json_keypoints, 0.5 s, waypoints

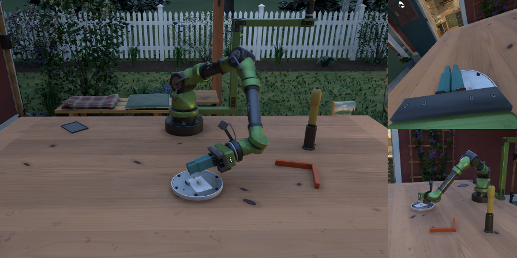R 486 32 77, 30 -93 -23, -95 -27 -15, 6. Camera 1311 31 539, -92 1 -38, 1 100 0
{"arm": {"points": [449.7, 143.0, 104.0, 498.4, 35.6, 78.5, 473.5, 28.4, 74.6]}}

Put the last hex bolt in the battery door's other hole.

{"arm": {"points": [456.7, 176.3, 84.3, 525.5, 80.0, 60.4, 503.2, 67.4, 60.7]}}
